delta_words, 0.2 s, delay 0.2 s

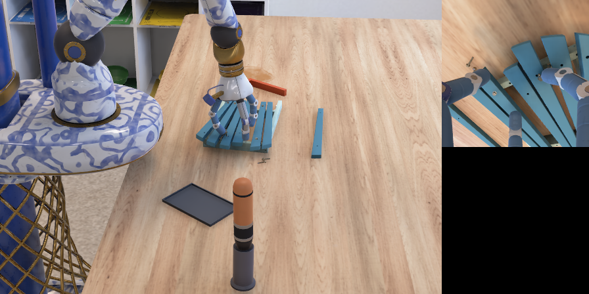R 46 842 1628, 13 99 -3, -30 7 95, 71, tips 0 -43 146, 39 22 147, -37 22 146. Base. Camera 903, 0 48 88, 100 0 0

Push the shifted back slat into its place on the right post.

R right 4 near 1 tipaway 0 close 2t500500500i497498499m500500500 B500500500
